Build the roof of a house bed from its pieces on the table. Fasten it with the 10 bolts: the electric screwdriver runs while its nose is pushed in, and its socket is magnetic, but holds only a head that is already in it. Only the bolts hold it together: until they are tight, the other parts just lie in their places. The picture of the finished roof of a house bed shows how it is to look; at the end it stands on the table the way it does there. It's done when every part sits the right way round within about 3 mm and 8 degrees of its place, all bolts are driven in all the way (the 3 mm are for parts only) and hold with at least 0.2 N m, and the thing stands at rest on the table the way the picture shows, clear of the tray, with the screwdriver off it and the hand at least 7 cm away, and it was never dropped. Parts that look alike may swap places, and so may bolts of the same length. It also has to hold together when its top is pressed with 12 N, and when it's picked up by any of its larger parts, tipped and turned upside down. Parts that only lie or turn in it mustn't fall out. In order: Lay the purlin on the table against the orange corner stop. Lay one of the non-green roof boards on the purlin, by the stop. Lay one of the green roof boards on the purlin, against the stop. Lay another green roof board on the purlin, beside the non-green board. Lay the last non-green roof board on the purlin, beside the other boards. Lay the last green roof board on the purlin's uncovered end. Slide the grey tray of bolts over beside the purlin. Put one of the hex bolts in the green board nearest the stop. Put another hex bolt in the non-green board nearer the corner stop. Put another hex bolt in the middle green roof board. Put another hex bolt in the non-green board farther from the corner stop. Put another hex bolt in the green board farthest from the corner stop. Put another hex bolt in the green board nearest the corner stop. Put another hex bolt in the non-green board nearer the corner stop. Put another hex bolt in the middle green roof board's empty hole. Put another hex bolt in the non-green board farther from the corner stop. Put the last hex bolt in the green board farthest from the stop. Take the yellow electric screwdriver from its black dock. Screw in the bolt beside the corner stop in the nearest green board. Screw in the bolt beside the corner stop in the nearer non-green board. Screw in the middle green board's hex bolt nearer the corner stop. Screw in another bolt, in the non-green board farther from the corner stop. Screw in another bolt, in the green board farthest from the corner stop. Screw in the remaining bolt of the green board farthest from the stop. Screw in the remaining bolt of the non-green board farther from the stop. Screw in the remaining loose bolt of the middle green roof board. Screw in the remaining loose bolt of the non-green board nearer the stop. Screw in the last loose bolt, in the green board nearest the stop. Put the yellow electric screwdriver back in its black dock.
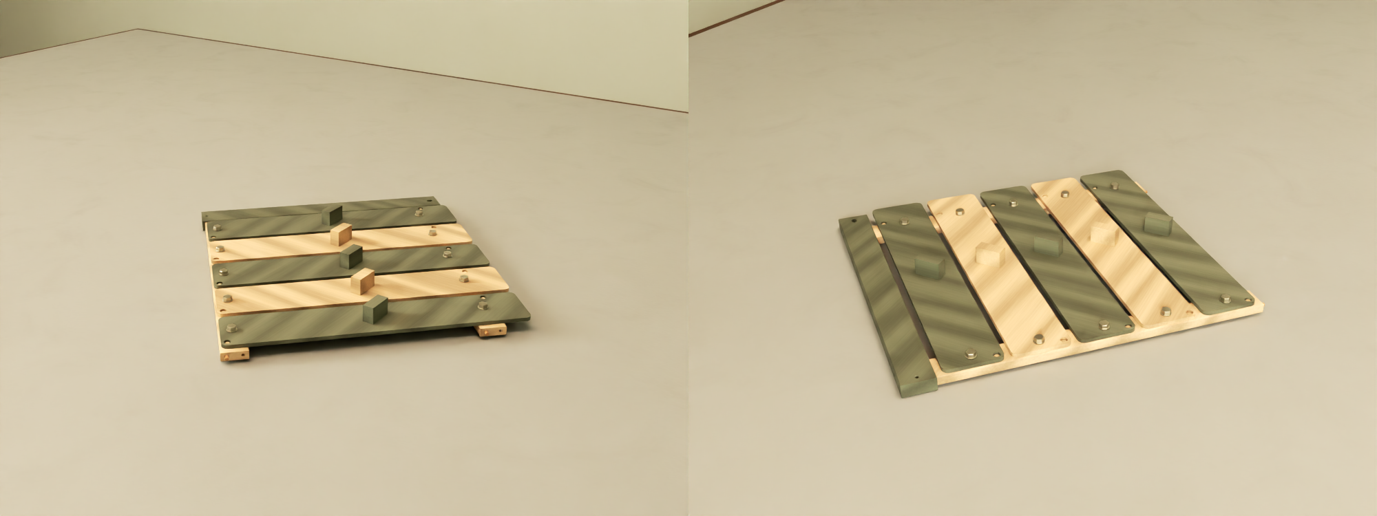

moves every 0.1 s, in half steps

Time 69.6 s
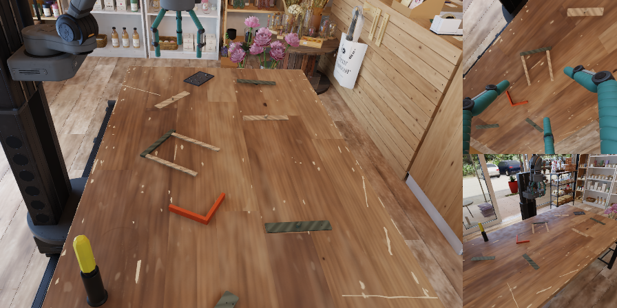C537 R465605520500600500491500600128e410539540

hold
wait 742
R505508502500504500500
R520522503500512500500
R535542506500524500500
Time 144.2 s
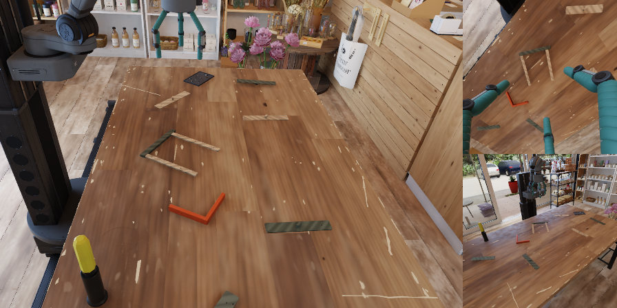C537 R467607520500600500496500600128e412540540

R547560511498534501500
R554574516498540501500
R557580521499542498500e547536502
R553578521501540497500
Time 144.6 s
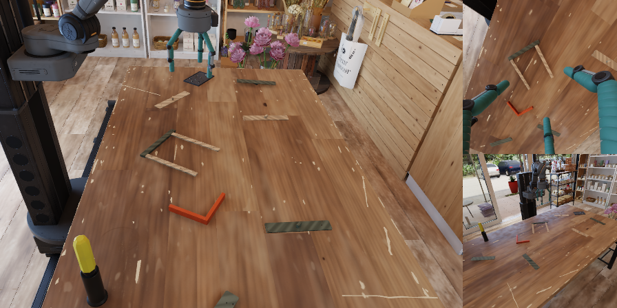C537 R478623524498600500525501597128e423548541

R542566518500536496500
R531548515500526496500
R517528511501514497500
R508510502501506497500
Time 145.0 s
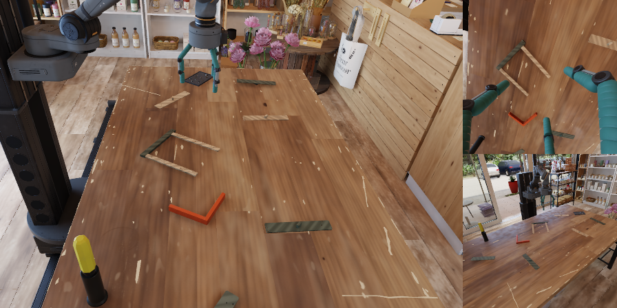C537 R485634527499600500544500590128e429554542

hold
hold
hold
hold
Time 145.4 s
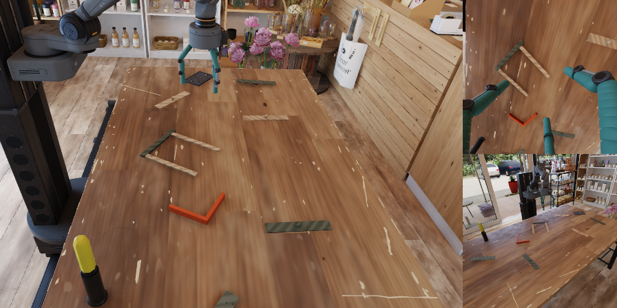C537 R485634527500600500545500589128e429553542

R500502500
R500508500
R500518500e499518498
R500530500e499534498
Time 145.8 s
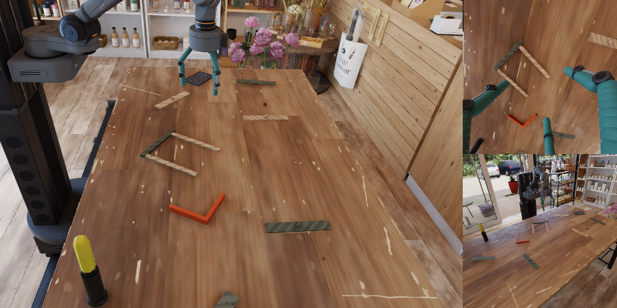C537 R485638527500600500545500589128e429555542

R500540500e497542499
R500546500e498548501
R498556501e500558500
R500562500e497566499
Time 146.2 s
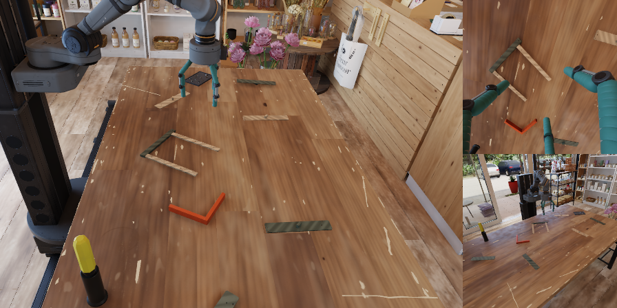C537 R485649527500600501545500589128e429565542

R500568500e496576500
R500570500e494582501
R498570501e490592503
R498566501e488596502
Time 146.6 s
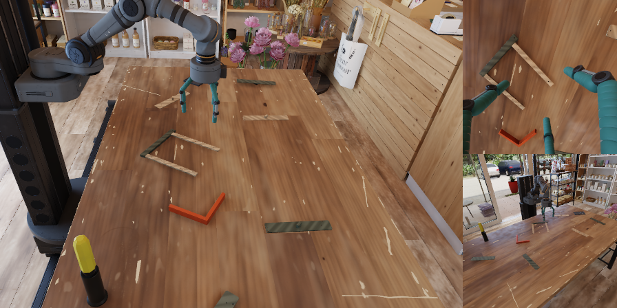C537 R485665527499600501545500589128e431577542

R498564501e483600498
R498560501e479600495
R498552501e476598493
R498542501e474590489
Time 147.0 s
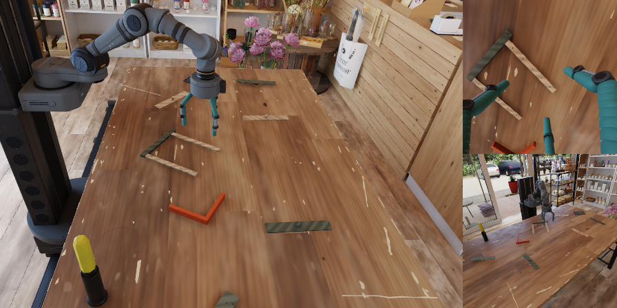C537 R485677526499600502545499589128e432589544

R496532502e471580484
R496522502e473568483
R498510501496500497500e475554484
Re480542493
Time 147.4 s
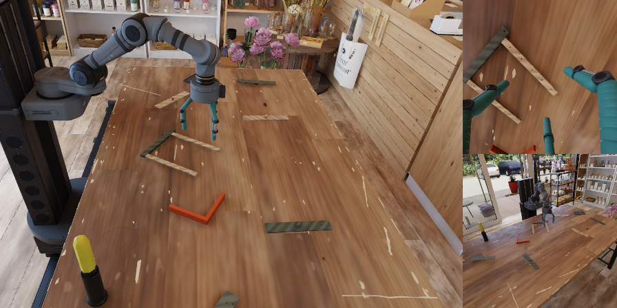C537 R485682526499600500545501589128e430596542

Re487530501
hold
hold
hold
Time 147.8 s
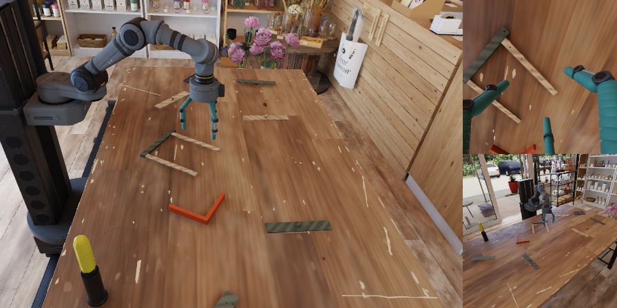C537 R485681527500600500545500589128e428600542

R500504500
hold
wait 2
R500502500500500500460
R499512498500500500460
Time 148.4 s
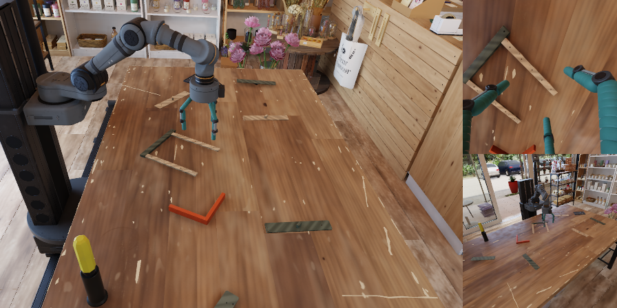C537 R485682527500600500545500589128e429600542

R499524498500500500460
R501536497500500500460
R502540499500500500460
R500536500500500500460
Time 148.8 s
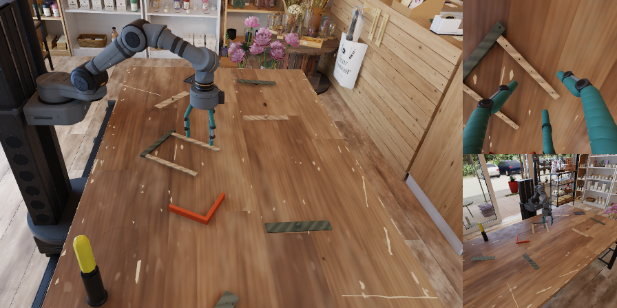C537 R485689526500600500545500590093e430602541

R501524502500500500460
R501510502500500500460
R500504500500500500467
hold
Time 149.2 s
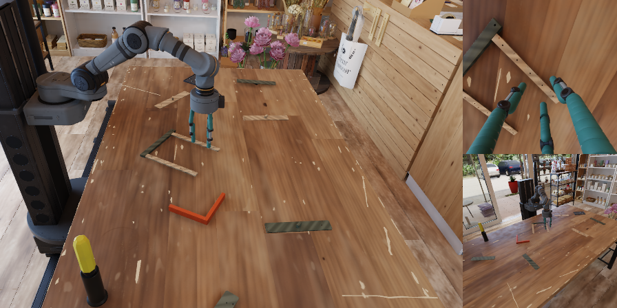C537 R485692527500600500545500590057e431603541

hold
hold
hold
hold
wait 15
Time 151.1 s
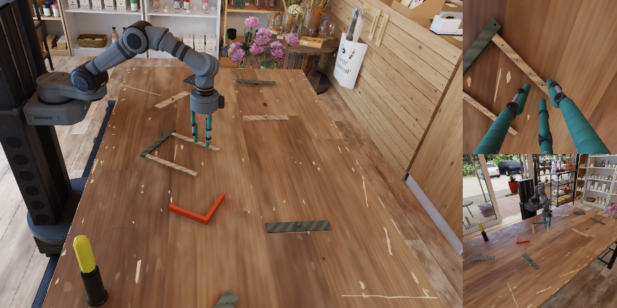C537 R485692527500600500545500590042e431603541

R500508500
R498518501
R498522501
R501520502499500498500
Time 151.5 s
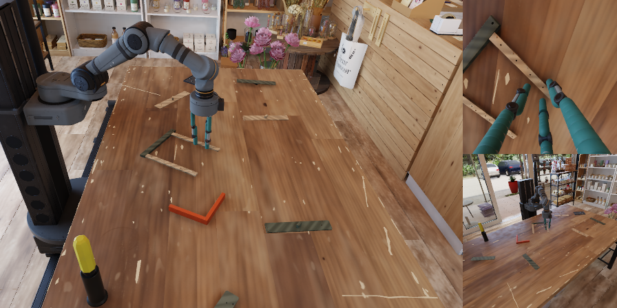C537 R485695527499600500544500590042e431603541

R501518502
R501516502
hold
R500506500500500500490
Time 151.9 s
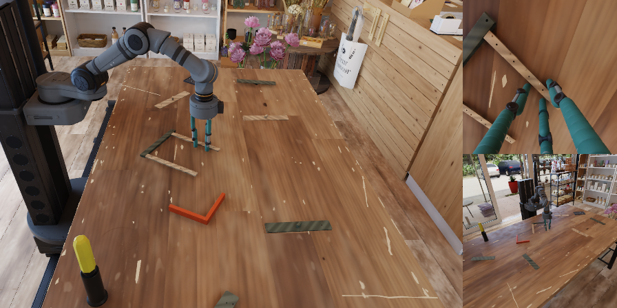C537 R485698527500600500545500590042e432604541

R500506500500500500490
R500506500500500500490
R503504501500498500490
R503504501500500500490
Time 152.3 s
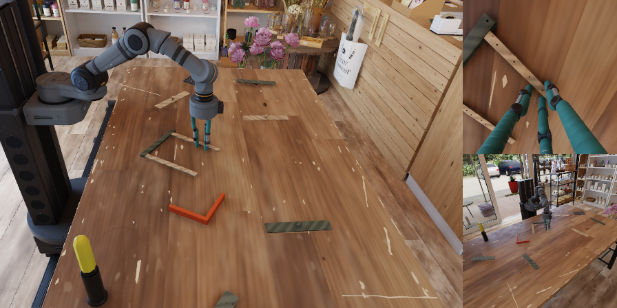C537 R485698527500600500544500590029e432604541

R502504499500500500492
hold
hold
R502504499500500500490
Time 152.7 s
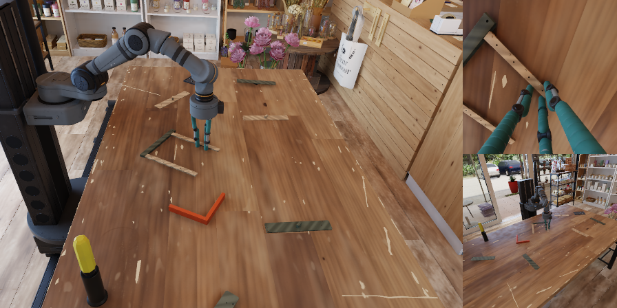C537 R485698527500600500544500590028e432604541

hold
R502502499
R500494500
R500482500
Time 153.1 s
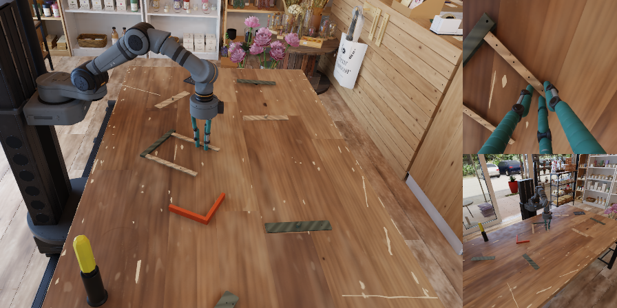C537 R485698527500600500544500590027e431604541

R498470501
R497466499
R497470499
R498476501
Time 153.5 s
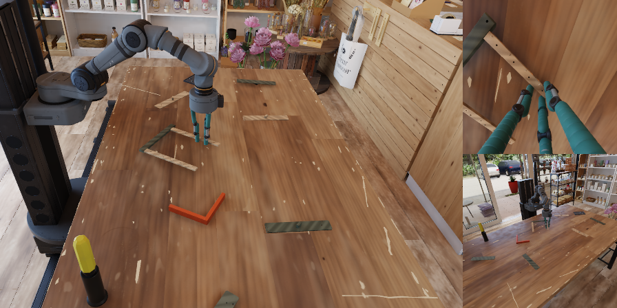C537 R485691527500600500544500590027e430601542

R500488500
hold
hold
R500500500
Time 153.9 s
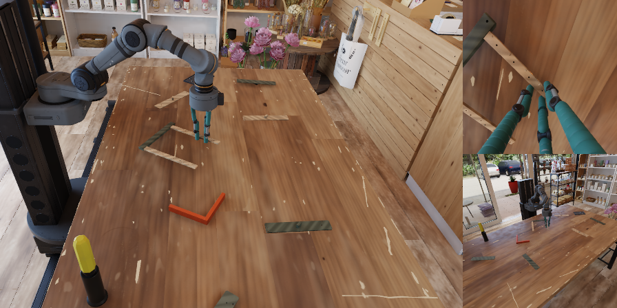C537 R485689527500600500544500590027e429601542

hold
hold
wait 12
R500490500
R500474500
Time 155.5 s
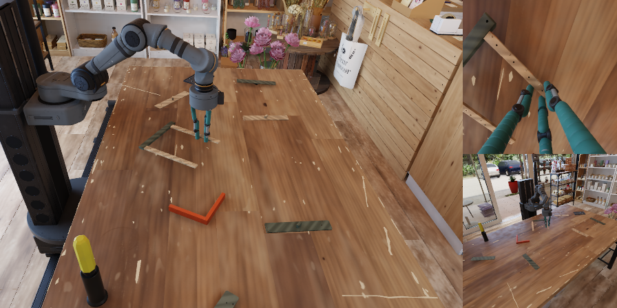C537 R485688527500600500544500590027e429601542

R496460493500510500500
R493452483500524500500
R490462474500536500500
R485480469501544502500
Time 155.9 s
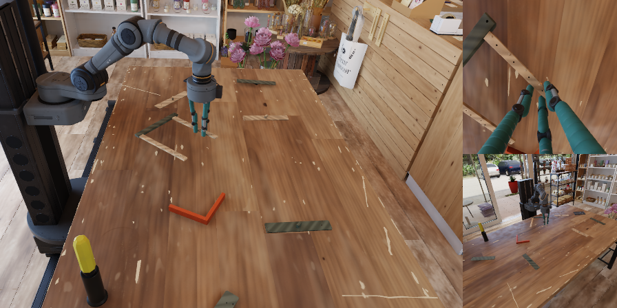C537 R483679523501600500562499578027e427599540

R485494465499546503500
R485498460498548501500
R486500462498546501500
R487498464500546500500
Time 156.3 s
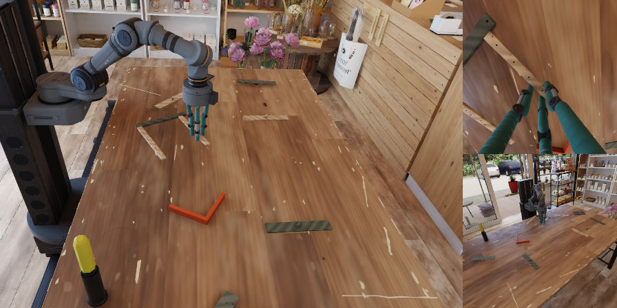C537 R480679514500600500586500551027e426599537

R489500463500546500500
R487500464498546501500
R486500462498546501500
R484500463500546500500
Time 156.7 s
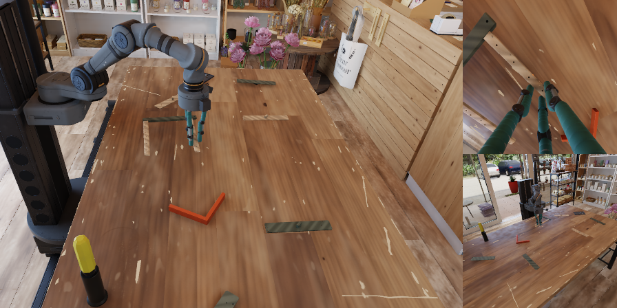C537 R477678506500600500599500517027e425599533

R483502461500546500500
R483502461500546500500
R484500463498546501500
R484498463498546501500
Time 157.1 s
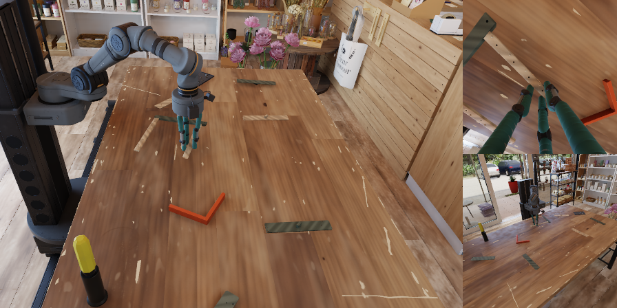C537 R473679498500600500598500480027e423600528

R484498463500546500500
R484500463500546500500
R485500465500546500500
R487500468500546500500
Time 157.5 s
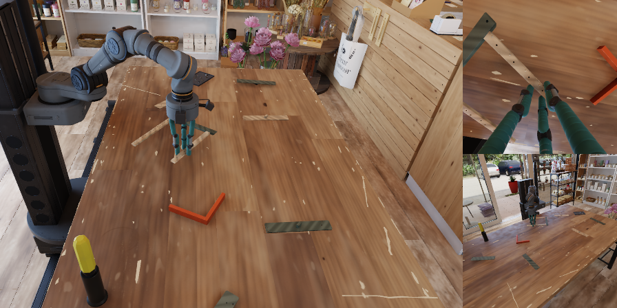C537 R470679490500600500585500447027e422602524

R486498467500546500500
R483498466500546500500
R483500464500548500500
R485500465500546500500
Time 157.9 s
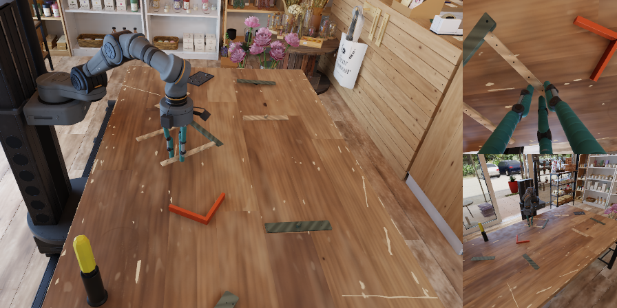C537 R466678482500600500559500420027e421604519

R485500465500546500500
R484502463500546500500
R484502463500546500500
R486500462500546500500
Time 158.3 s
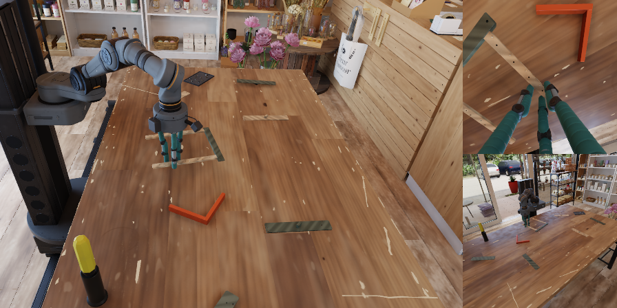C537 R463679474500600500527500404027e420607514

R485500465500546500500
R485502465500546500500
R487502464500546500500
R487500464500546500500
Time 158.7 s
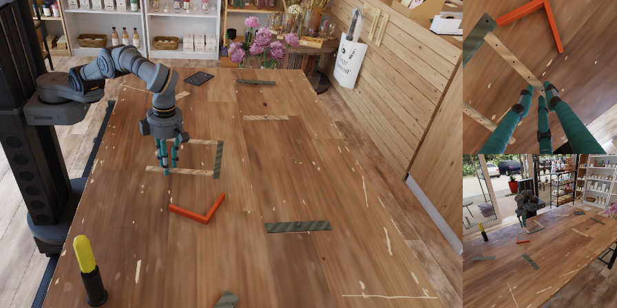C537 R460679466500600500491500400027e419611508

R485508465500544500500
R486520467499542498500
R488534474500532500500
R494546485500520500500
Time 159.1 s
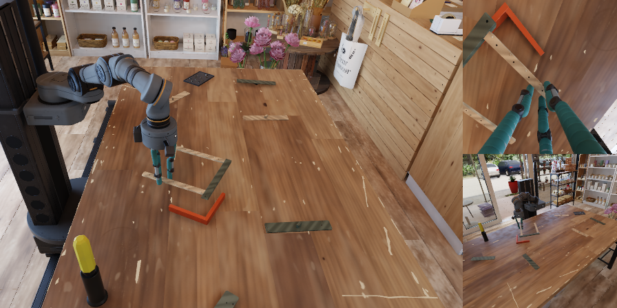C537 R457685459500600500463500407027e418616503

R498546492
R499536498499502498500
R500520500
R498508501
